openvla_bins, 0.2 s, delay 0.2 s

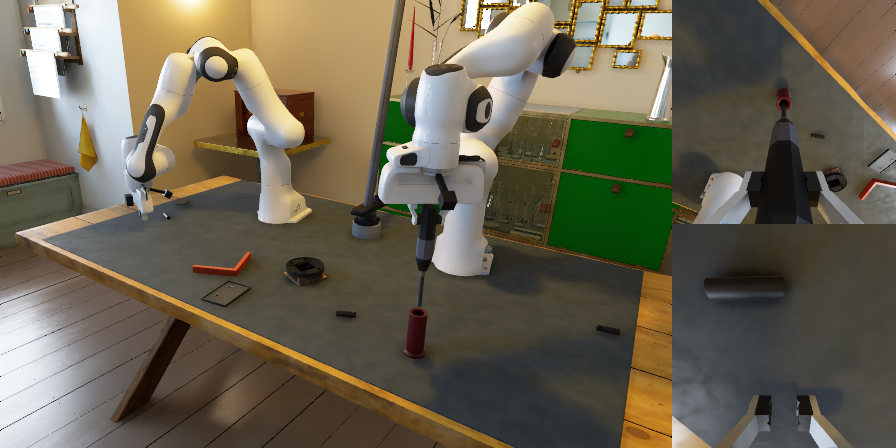R -694 -32 1739, -2 94 35, 54 30 -79, 20. L 181 -12 949, -3 94 35, -99 1 -12, 32. Camera 633, 3 -94 -35

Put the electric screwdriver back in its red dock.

128 128 128 128 128 128 65 128 136 132 128 128 128 1
